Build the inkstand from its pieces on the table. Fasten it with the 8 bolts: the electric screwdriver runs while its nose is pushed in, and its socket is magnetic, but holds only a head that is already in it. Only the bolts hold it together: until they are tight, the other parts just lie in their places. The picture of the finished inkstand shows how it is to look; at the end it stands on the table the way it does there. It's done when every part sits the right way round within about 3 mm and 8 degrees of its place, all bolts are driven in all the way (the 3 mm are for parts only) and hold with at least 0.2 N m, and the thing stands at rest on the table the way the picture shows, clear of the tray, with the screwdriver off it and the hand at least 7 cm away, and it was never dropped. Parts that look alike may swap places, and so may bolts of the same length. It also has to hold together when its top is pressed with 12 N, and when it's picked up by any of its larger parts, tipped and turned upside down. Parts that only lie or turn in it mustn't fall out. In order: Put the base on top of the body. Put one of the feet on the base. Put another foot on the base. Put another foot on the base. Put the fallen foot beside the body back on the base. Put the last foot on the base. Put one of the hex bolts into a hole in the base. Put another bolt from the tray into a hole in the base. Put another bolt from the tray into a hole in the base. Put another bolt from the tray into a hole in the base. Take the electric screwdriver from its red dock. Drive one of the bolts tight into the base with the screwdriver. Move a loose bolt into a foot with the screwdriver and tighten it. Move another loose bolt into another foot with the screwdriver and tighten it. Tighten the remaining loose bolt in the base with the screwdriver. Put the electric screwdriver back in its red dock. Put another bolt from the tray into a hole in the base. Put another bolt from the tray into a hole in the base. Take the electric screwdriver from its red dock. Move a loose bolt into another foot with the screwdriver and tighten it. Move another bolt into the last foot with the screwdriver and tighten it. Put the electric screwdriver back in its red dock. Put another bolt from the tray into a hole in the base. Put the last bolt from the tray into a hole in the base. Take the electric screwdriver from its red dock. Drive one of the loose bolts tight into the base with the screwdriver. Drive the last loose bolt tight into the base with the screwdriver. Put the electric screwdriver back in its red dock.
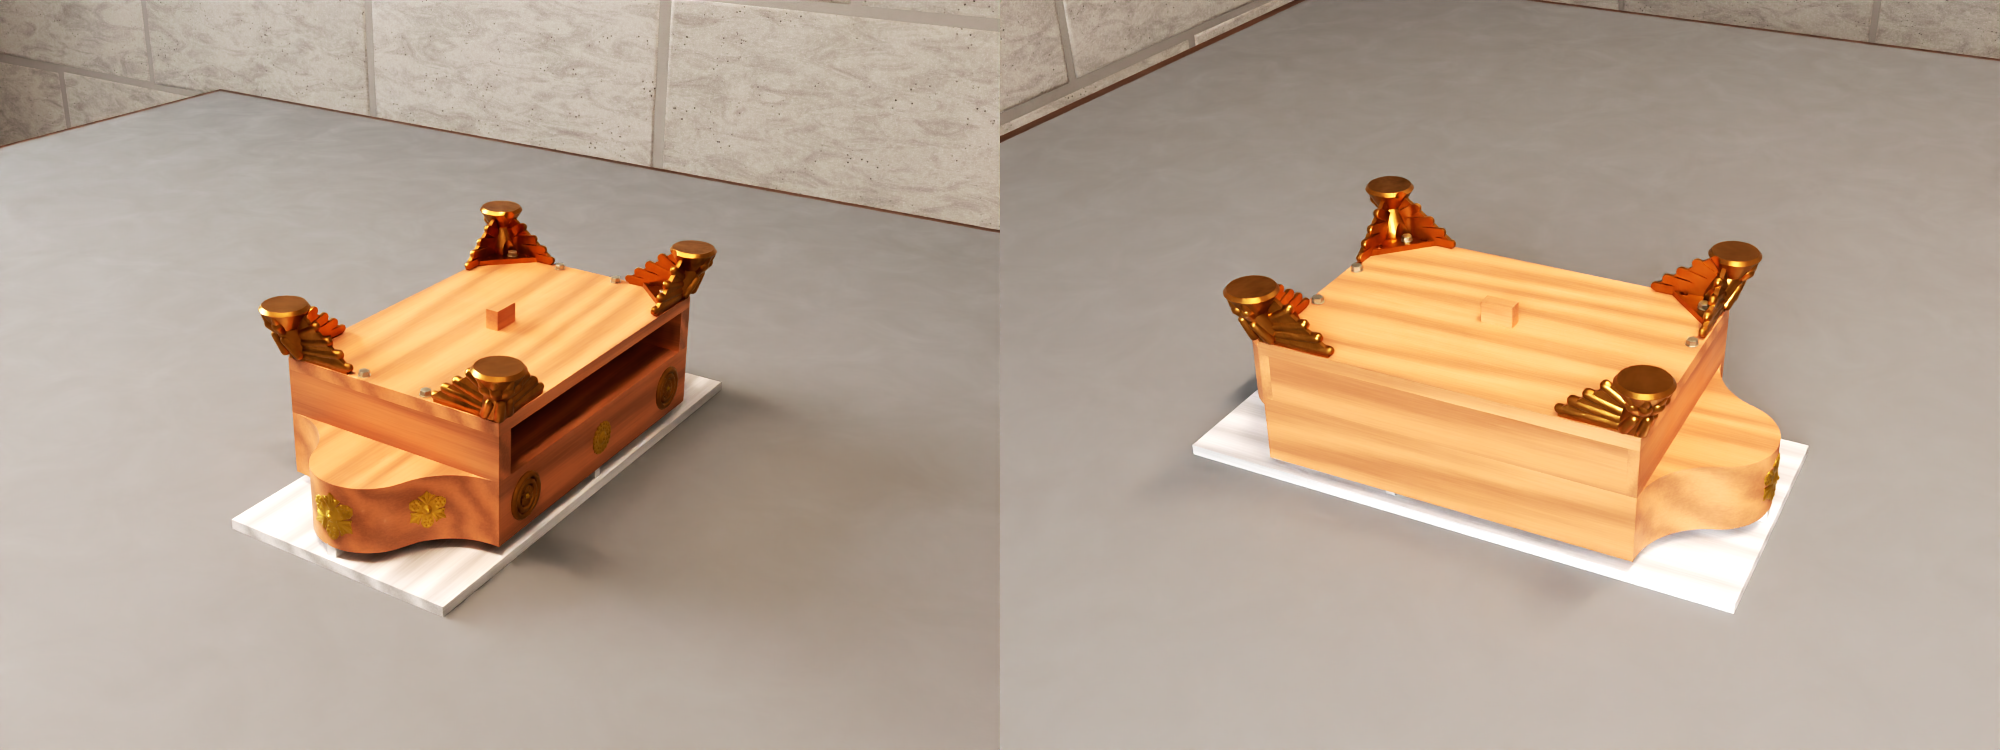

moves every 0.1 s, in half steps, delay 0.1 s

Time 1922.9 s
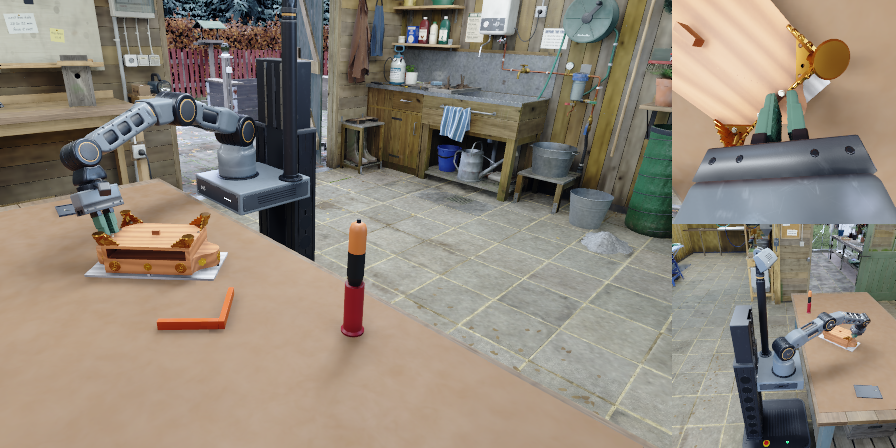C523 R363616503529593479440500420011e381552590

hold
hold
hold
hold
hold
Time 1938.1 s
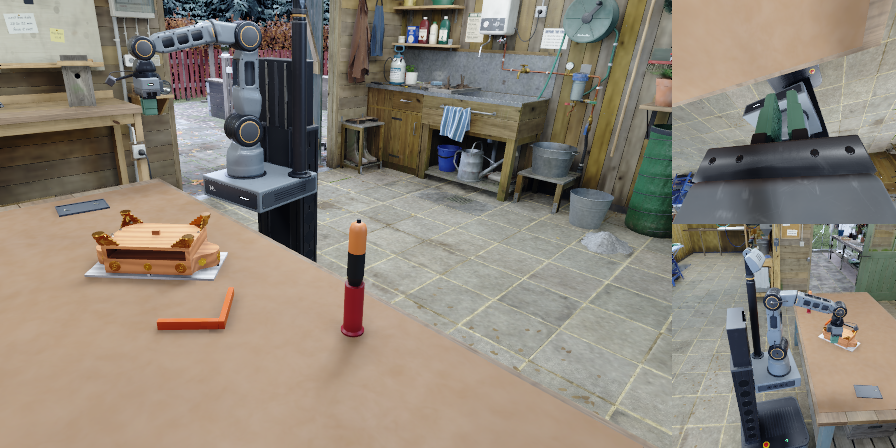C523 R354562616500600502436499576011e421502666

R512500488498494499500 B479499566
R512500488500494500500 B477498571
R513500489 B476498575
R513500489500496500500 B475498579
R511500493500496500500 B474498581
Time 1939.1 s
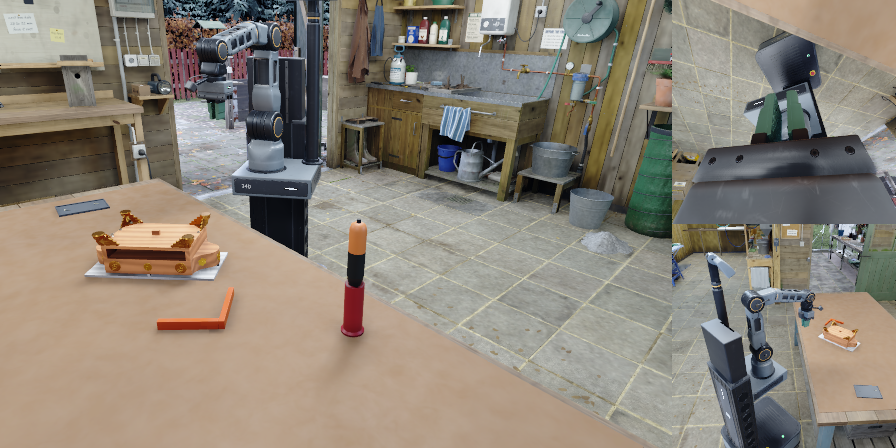C523 R413562609499600501403499522011e435502690

B472497587
R497500501 B472497584
R496500500 B473497583
R494500499500502500500 B474498581
R492500498 B475498578
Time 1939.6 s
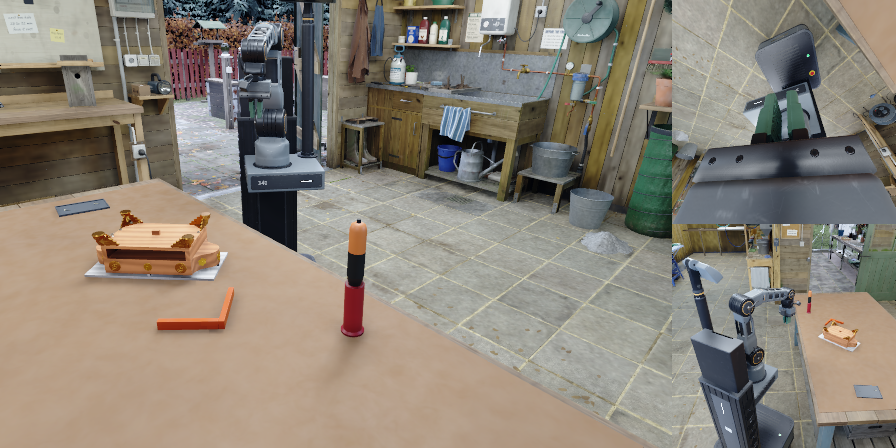C523 R440561622499600501400499491011e436502705

R491500499500502500500 B476498577
R491500499500502500500 B477498573
R490500497500504500500 B478498568
R488500497500504500500 B480498562
R484500495500504500500 B482498557
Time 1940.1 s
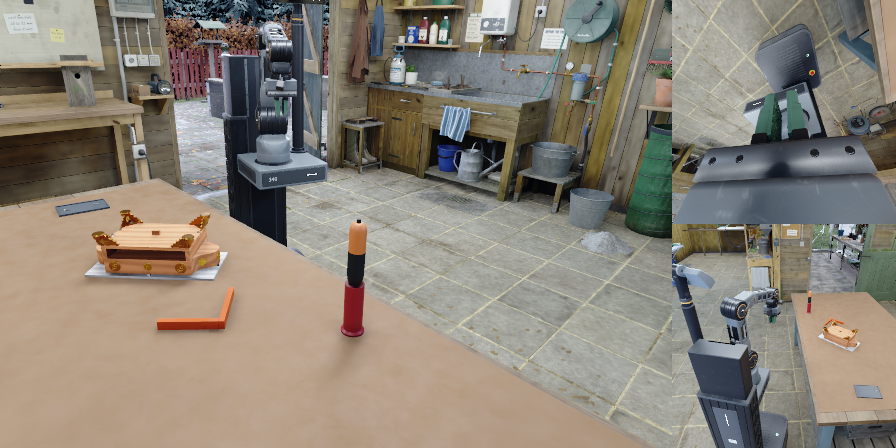C523 R456561637499600500405499468011e433502717

R484502492500506500500 B484498551
R483500494500506500500 B486498545
R484500492500506500500 B488499539
R482500491500506500500 B490499532
R482500491500506500500 B492499526
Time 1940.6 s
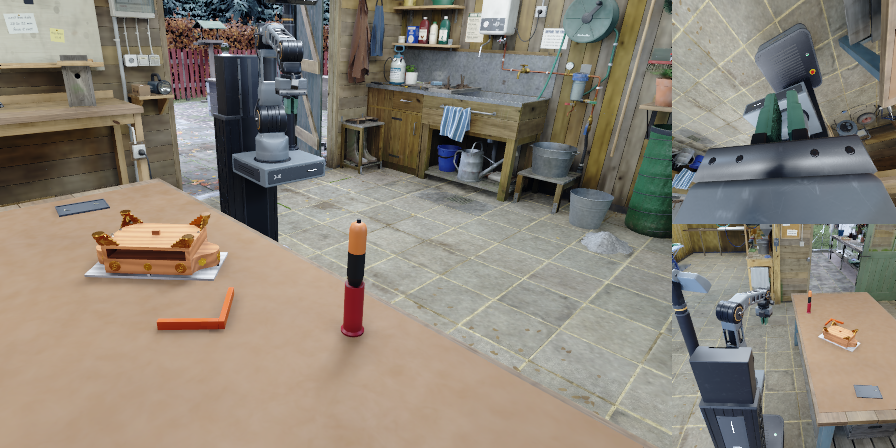C523 R461562646499600500409499459011e431502724

R480500490500506500500 B494499519
R480500490500506500500 B497499512
R480500490500506500500
R482500491500506500500 B506499502
R487500494 B515499502
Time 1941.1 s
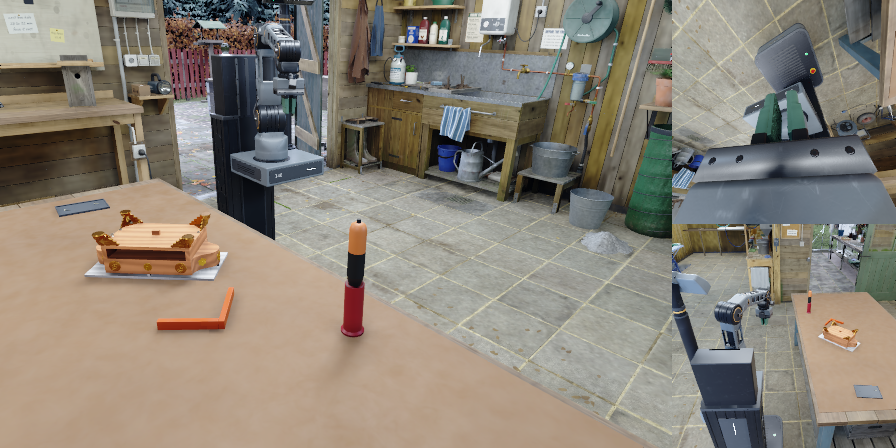C523 R458561646500600500408500461011e431501725

R494500494499502502500 B525499504
R502502497 B534499507
R505500503500500500500 B543500509
B551500509
R504500500 B558501509
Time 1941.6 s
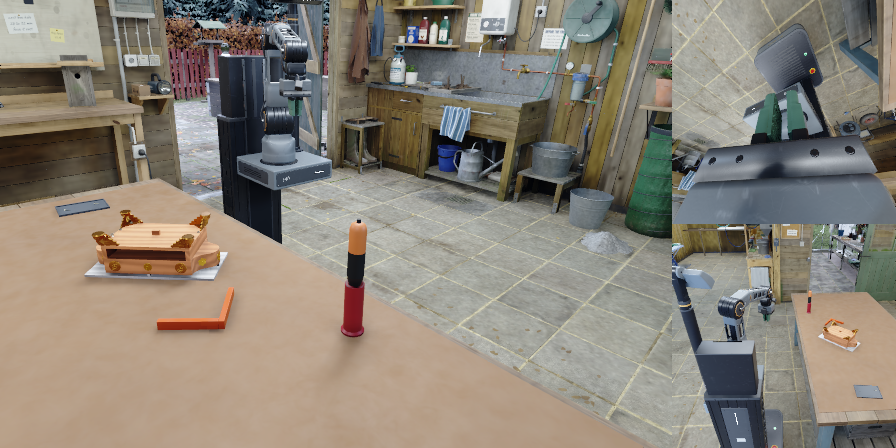C523 R469561632499600500407499462011e443502711

B563501507
B567501506
B571501505
R498500499 B573501505
B573502504
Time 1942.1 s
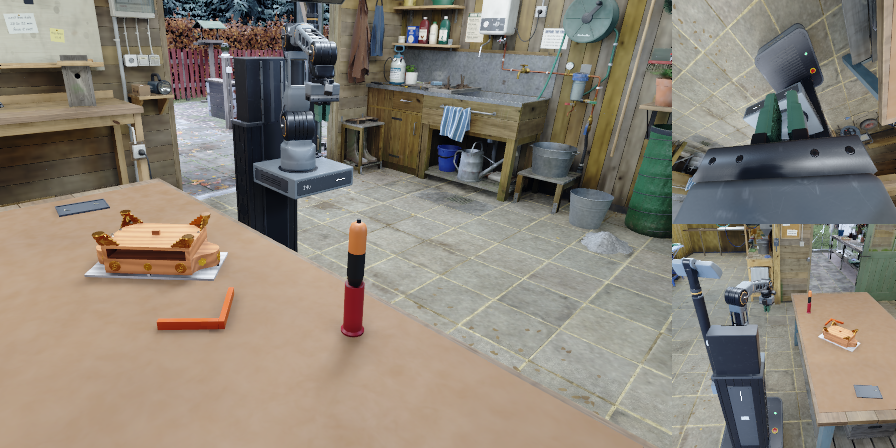C523 R494562605499600500408499461011e467501685

B572502503
B570502502
R498500499500502500500 B567501499
R494500499 B562501499
B556501498
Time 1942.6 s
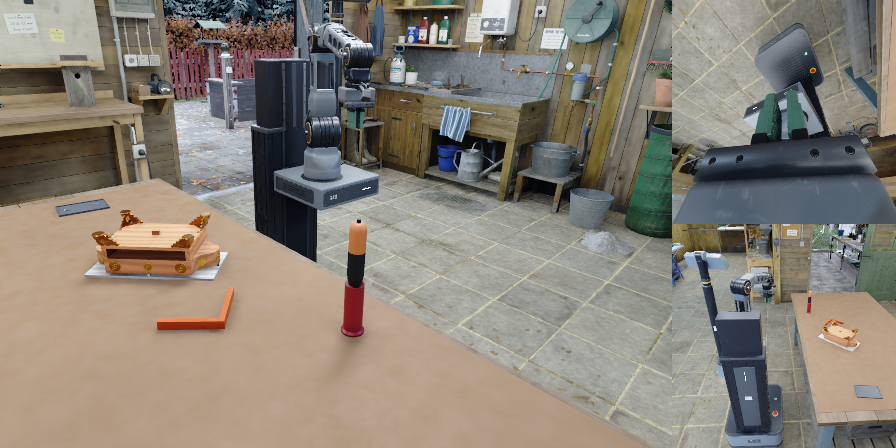C523 R518562579499600500408499462011e491501659

R497500501 B548501499
B540501498
R497498501 B532501498
B523501498
R497500501 B513501498
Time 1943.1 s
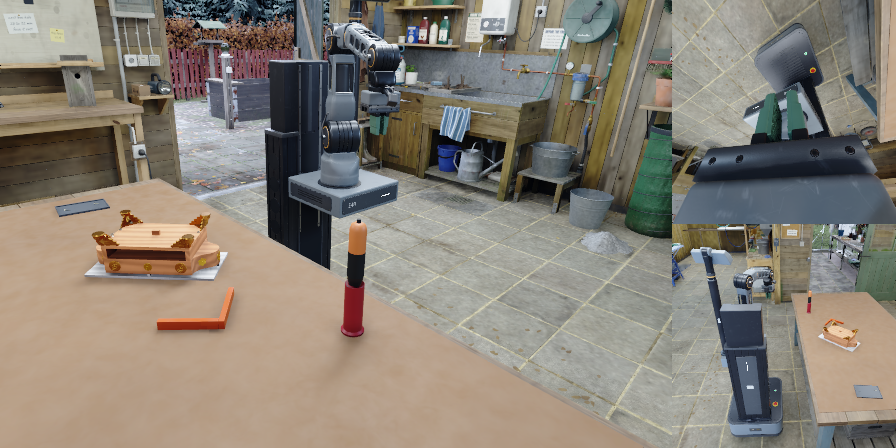C523 R531561565499600500408499461011e504501644

hold
hold
hold
R503500499
hold
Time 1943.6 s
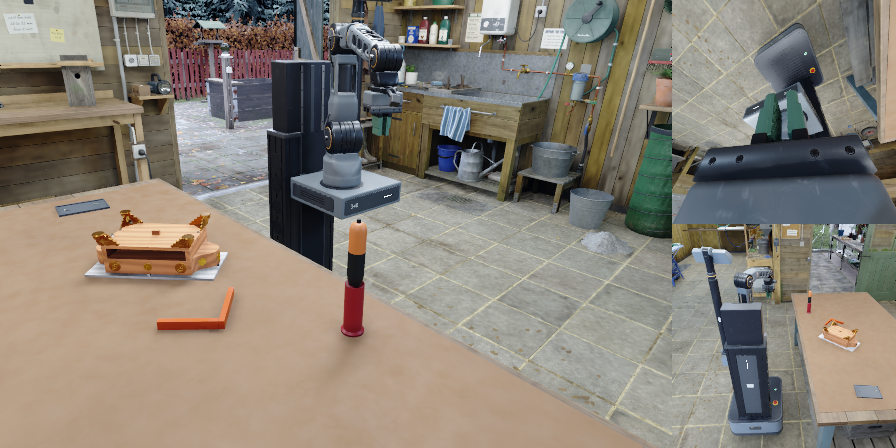C523 R531562564499600500408499462011e505501644

R502500501
hold
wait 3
B500500500
hold
hold
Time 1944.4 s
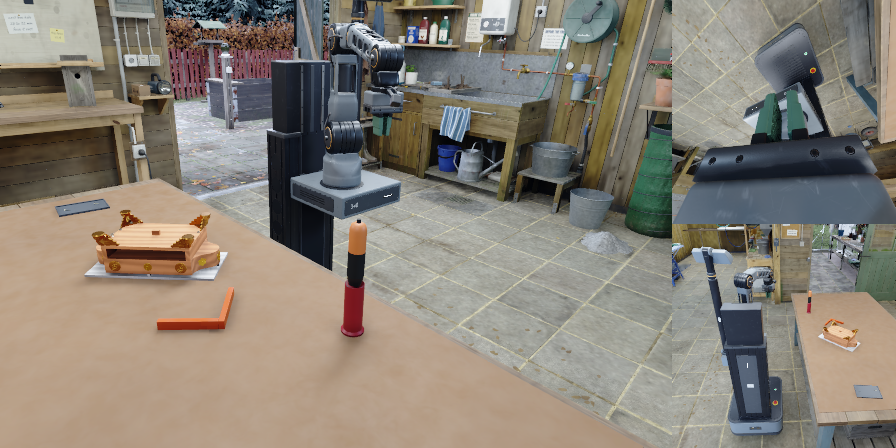C523 R531562564499600500408499462011e505501644

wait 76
B500500499
R498500499 B501500495
R492500498500502500500 B504500488
R485500493500506500500 B506500480
R482500491500506500500 B508500472
R479500492500506500500 B509500465
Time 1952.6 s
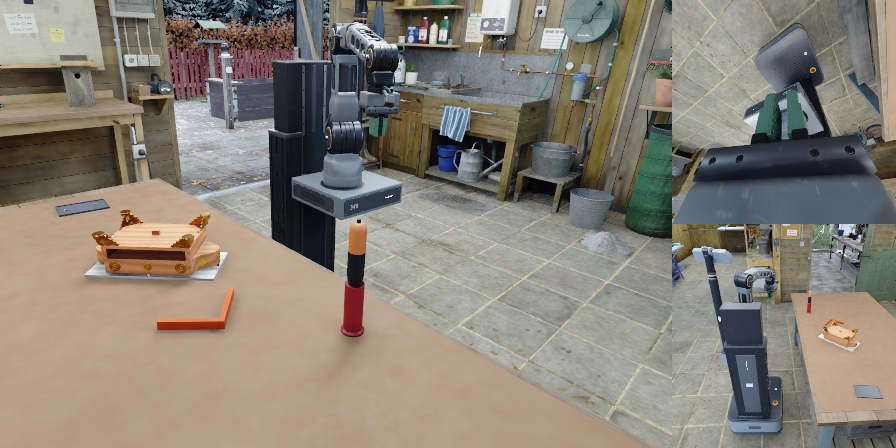C523 R526562560499600500405499469011e506501642

R478500494500508500500 B512500458
R480500495500508500500 B514499452
R481500496500506500500 B515499446
R481500496500506500500 B517499441
R482500499 B519499436
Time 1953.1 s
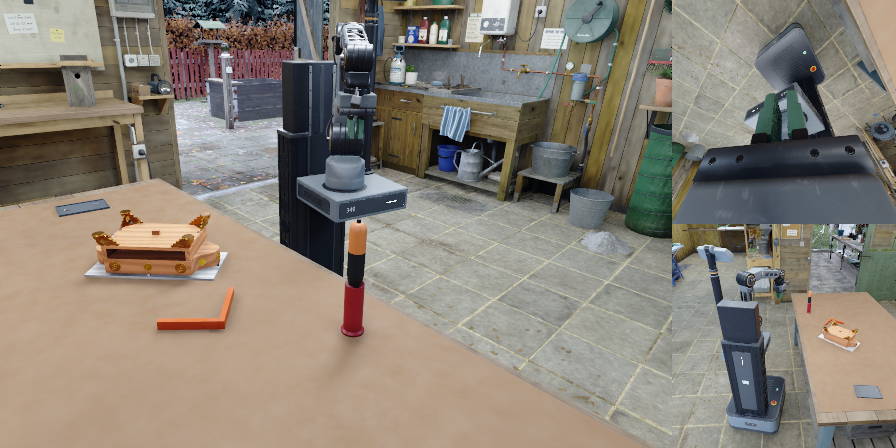C523 R509562550500600500400500492011e509501634

R485500498500504500500 B520499430
R484500500500506500500 B521498425
R485500502500506500500 B522498421
R486500501502504501500 B524498419
R490500501 B524498418
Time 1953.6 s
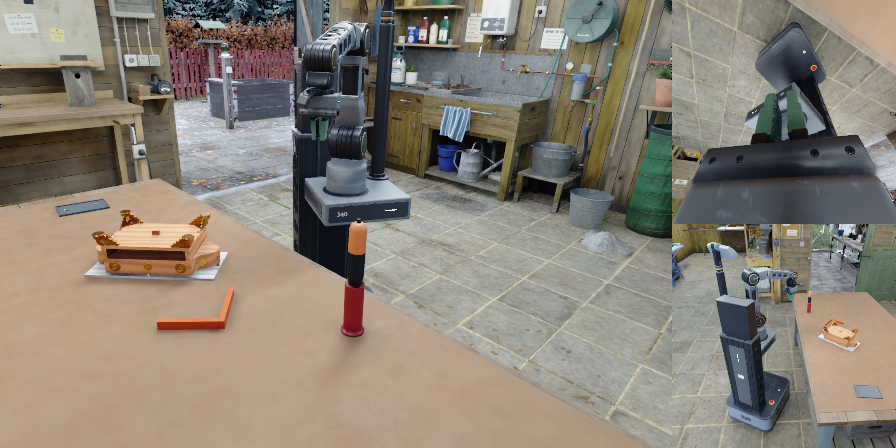C523 R484562542500600501403500523011e511501621

R492500502500502500500 B525498414
R493500503500504500500 B525498411
R493500503 B526498411
R495500501 B526498411
B526498412
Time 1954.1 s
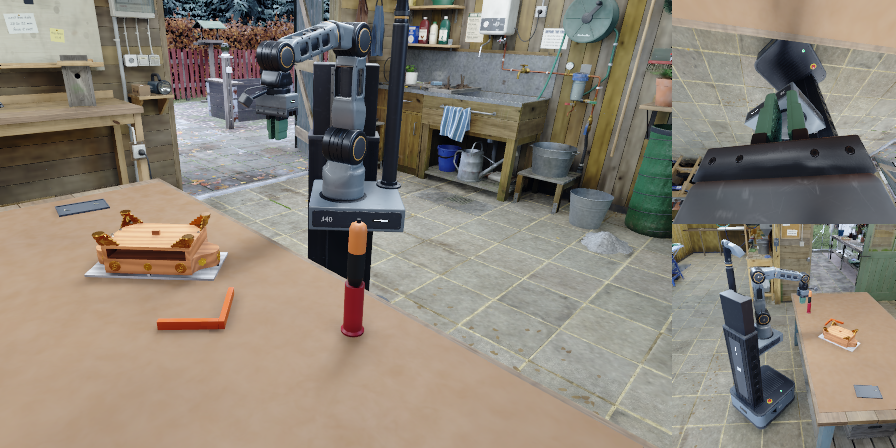C523 R457562541500600501416500554011e508501607

B525497412
B525497414
R503500499 B524498418
R505500496499498502500 B523498421
R506500494 B522498423
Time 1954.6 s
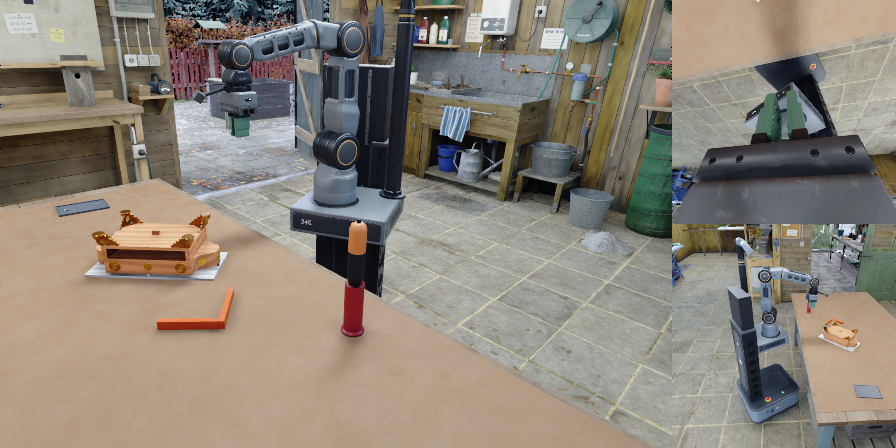C523 R433562547500600501436499577011e502501595

R503500495500498500500 B521498426
R505500491500496500500 B520498432
R506500490500496500500 B519498436
R507500488500496500500 B517498442
R506500487500496500500 B515498448
